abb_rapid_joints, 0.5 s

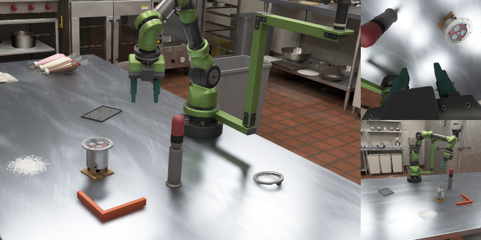R joints -10 25 29 80 -54 113 -59, 363 181 240, -12 -23 -97, 88 -47 0, 52. Camera 1037 1230 657, -57 -74 -36, -81 59 6
MoveAbsJ [-10.3,24.6,28.5,80.2,-54.2,112.6,-59.4], vmax, fine, tool0;
g_MoveTo 51.8;

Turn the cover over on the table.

MoveAbsJ [-18.6,25.0,25.0,79.4,-52.7,132.4,-35.7], vmax, fine, tool0;
g_MoveTo 66.8;
